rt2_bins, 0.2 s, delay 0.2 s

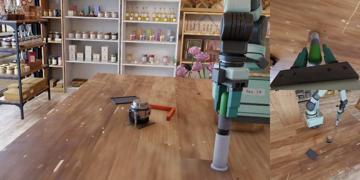R 140 382 181, 0 0 -100, -40 92 0, 49. Camera 312 1167 430, 10 -96 -26, -99 -11 3

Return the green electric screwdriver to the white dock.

0 128 128 130 128 128 128 97
